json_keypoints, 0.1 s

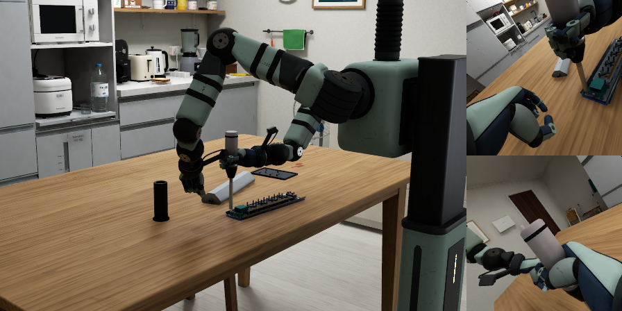R 428 189 939, -33 94 -2, 94 33 2, 0, tips 13 41 100, 18 43 103, 4 30 98, -9 37 99. L 458 258 841, -13 -28 -95, -91 42 0, 2, tips 15 -28 91, 16 -50 92, 6 -36 62, -9 -34 55. Base. Camera -632 1411 1326, 63 -74 -23, -76 -65 1
{"right": {"points": [467.5, 75.4, 940.8, 418.2, 185.3, 938.6, 437.1, 191.9, 938.9], "thumb": [12.9, 40.6, 100.1], "index": [17.9, 43.1, 103.0], "middle": [4.2, 30.4, 97.6], "ring": [-9.3, 36.9, 99.3]}, "left": {"points": [474.1, 291.7, 954.6, 448.2, 262.2, 840.6, 468.3, 252.9, 840.6], "thumb": [14.6, -28.5, 90.9], "index": [15.6, -50.0, 91.7], "middle": [5.5, -36.5, 62.2], "ring": [-8.6, -33.8, 55.5]}, "base": [0.0, 0.0, 0.000]}

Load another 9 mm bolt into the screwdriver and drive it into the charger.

{"right": {"points": [467.2, 75.1, 945.8, 417.9, 185.0, 942.9, 436.8, 191.6, 943.3], "thumb": [22.0, 63.8, 86.5], "index": [15.8, 20.1, 88.0], "middle": [4.2, 29.0, 96.6], "ring": [-9.4, 34.9, 98.2]}, "left": {"points": [473.9, 291.6, 954.7, 448.1, 262.1, 840.8, 468.1, 252.8, 840.8], "thumb": [14.7, -28.9, 90.8], "index": [15.6, -49.6, 91.6], "middle": [4.7, -36.5, 62.5], "ring": [-8.6, -33.7, 54.9]}, "base": [0.0, 0.1, 0.000]}
